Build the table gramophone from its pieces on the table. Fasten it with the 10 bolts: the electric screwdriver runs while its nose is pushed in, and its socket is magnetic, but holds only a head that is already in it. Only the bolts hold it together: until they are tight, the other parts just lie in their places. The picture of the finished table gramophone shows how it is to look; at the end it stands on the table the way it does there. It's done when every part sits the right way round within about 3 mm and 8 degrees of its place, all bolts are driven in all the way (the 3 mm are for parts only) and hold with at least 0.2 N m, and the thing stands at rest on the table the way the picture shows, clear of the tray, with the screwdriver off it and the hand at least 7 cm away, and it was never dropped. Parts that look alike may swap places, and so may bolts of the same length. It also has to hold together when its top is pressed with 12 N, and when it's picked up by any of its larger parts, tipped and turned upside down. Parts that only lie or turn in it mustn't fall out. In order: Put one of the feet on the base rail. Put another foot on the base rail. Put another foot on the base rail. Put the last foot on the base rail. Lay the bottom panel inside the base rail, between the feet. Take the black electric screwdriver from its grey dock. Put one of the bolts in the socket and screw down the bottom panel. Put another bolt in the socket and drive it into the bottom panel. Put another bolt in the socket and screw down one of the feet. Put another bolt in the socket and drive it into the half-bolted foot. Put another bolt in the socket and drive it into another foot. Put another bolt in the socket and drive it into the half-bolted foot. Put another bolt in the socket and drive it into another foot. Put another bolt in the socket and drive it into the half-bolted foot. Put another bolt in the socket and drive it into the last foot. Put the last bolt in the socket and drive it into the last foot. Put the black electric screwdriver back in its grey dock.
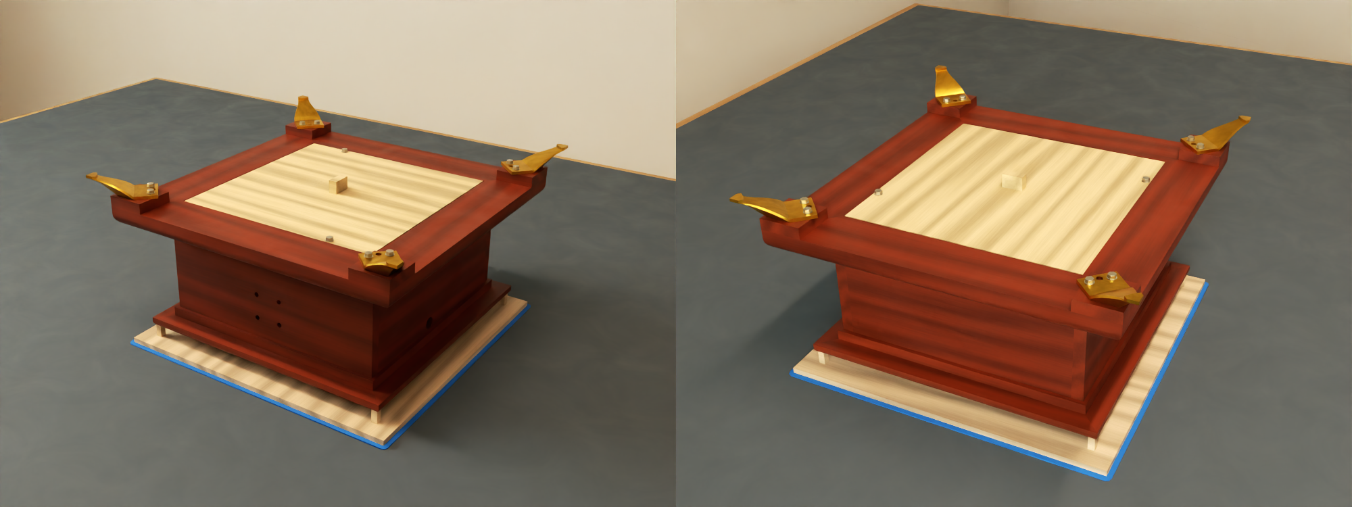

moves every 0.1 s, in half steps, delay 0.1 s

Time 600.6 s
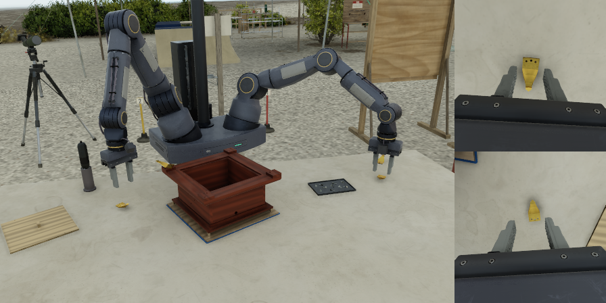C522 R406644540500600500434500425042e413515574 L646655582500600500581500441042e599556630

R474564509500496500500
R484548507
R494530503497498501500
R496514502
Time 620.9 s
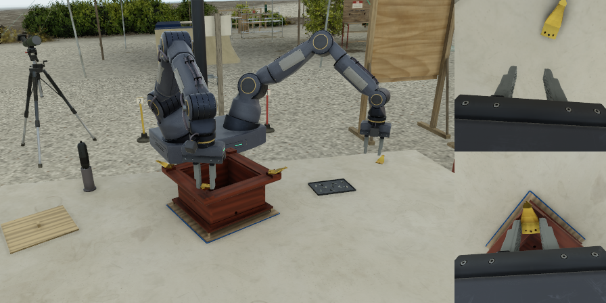C522 R482618488500600500402500520028e460528557 L649648611499600500588501452042e598543648

L549526539501522498500
L530524524501514498500
L515520513
L504512505498502499500
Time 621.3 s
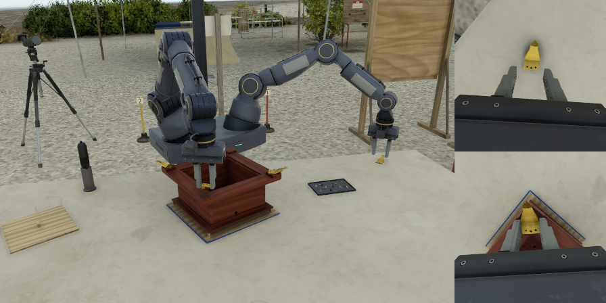C522 R482618488500600500402500520028e460528557 L658655618499600500580501440042e603551650

hold
hold
L497498498
hold
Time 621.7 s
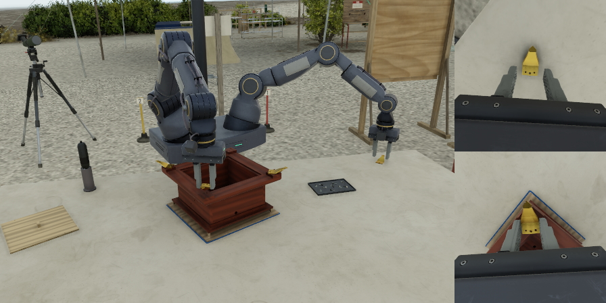C522 R482618488500600500402500520028e460528557 L659656618500600499579500439042e603551650

L497498501
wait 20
R497504501 L497500501
R497510501 L497504501
R497516501498502499500 L497512501
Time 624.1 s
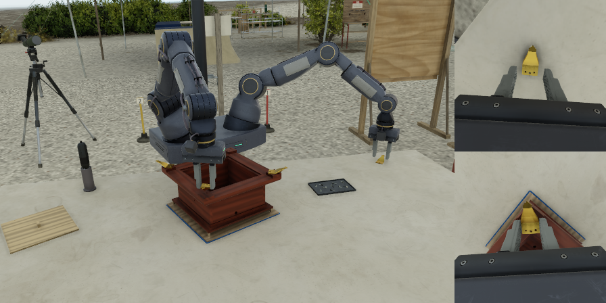C522 R482618488500600500402500520028e460529557 L659656618500600499580500439042e603552650

R497522501 L499516502
R497518501 L499516502
R496508502 L499512502
R497502501 L497510501
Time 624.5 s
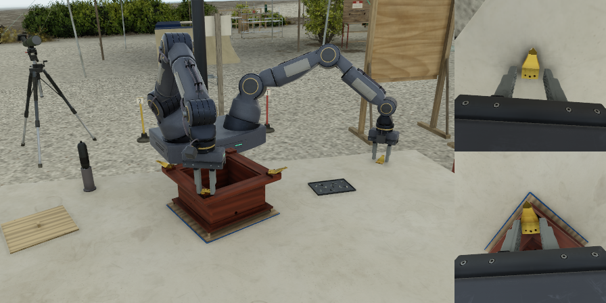C522 R482622488500600499402500521028e461530556 L659660618499600499580500439042e604554650

R497502501 L497508501
R497504501 L498504499
L500500500501500498460
R497502501 L500500500501500498460
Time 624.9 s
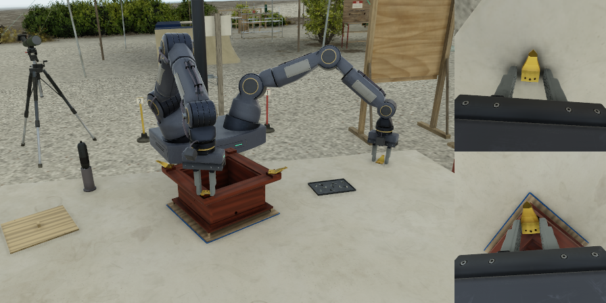C522 R482623488500600499402500521028e461530556 L659661618500600500580500439042e604555649

R499502502 L500500500500500500460
R499502502
L497500501500500500469
hold
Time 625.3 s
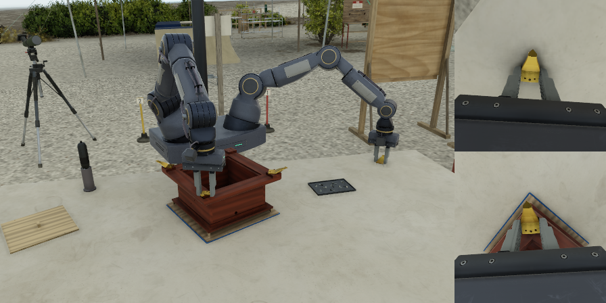C522 R482624488500600499402500521028e461530556 L659661618500600500580500439028e604555649

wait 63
R497502501501500498514
hold
R497502501500500500500
hold
